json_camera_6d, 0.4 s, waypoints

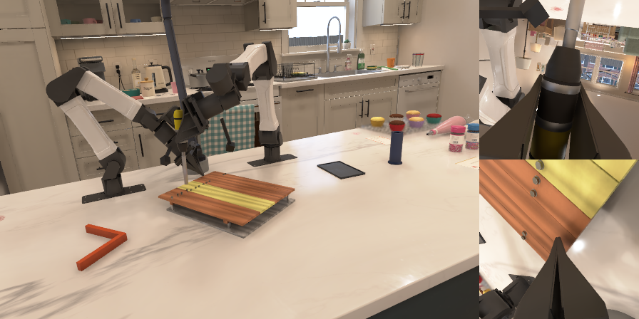R -125 44 1077, 70 68 20, -71 67 22, 0. L -165 -58 924, -90 42 8, 4 27 -96, 32. Camera 412, -7 -95 -30
{"right": {"position": [-0.125, 0.044, 1.077], "rotation": [-0.014, 0.293, -0.956, -0.709, 0.671, 0.216], "gripper": 0.000}, "left": {"position": [-0.165, -0.058, 0.924], "rotation": [0.427, 0.865, 0.264, 0.043, 0.273, -0.961], "gripper": 0.032}}

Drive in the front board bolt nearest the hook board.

{"right": {"position": [-0.125, 0.044, 1.077], "rotation": [-0.014, 0.293, -0.956, -0.709, 0.671, 0.216], "gripper": 0.000}, "left": {"position": [-0.165, -0.047, 0.924], "rotation": [0.439, 0.850, 0.291, 0.055, 0.297, -0.953], "gripper": 0.022}}
